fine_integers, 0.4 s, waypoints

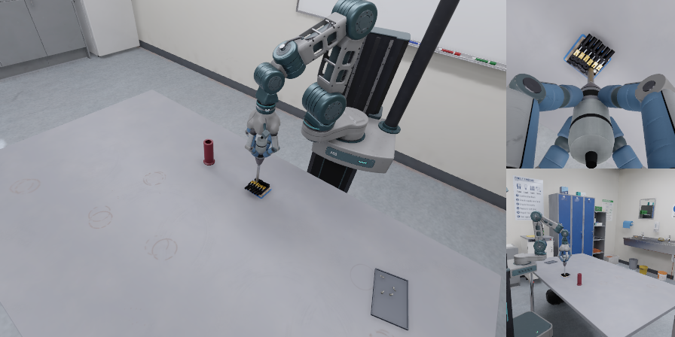R 360 -251 179, 0 0 -100, -37 -93 0, 29, tips 0 -24 155, 24 0 155, 0 23 154, -24 0 155. Base. Camera 1090 -16 785, -70 -24 -67, -39 92 7
35982,-25100,17873,-30846,5857,5,2873,0,-2426,15493,2392,0,15494,0,2347,15441,-2367,0,15468,0,0,0

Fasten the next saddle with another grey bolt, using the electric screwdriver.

35992,-25114,17559,-30858,5850,25,1392,0,-521,14530,-1107,300,13098,0,-942,13348,1044,300,13207,-3,0,1
